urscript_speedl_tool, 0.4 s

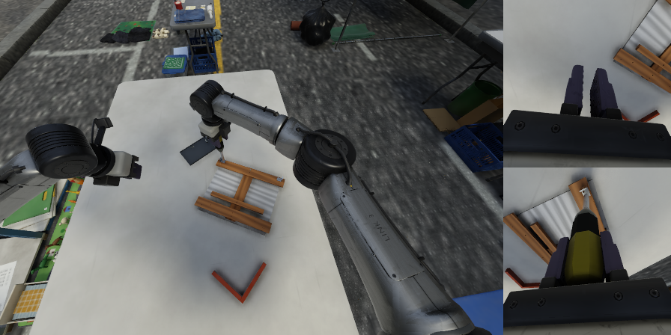R -116 485 374, -1 100 0, 53 1 85, 32. L -330 415 208, 0 97 26, 100 0 0, 13. Base. Head 0 62. Camera 678, 0 88 47, 100 0 0

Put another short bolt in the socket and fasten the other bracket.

speedl(in_tool([-0.001, -0.001, 0.008, 0.00, 0.00, 0.00]), a=5) # right
rq_move(255) # right
speedl(in_tool([0.000, 0.000, 0.000, 0.00, 0.00, 0.00]), a=5) # left
rq_move(219) # left
set_base([0.000, 0.000, 0.000])
set_head([0.00, 0.00])
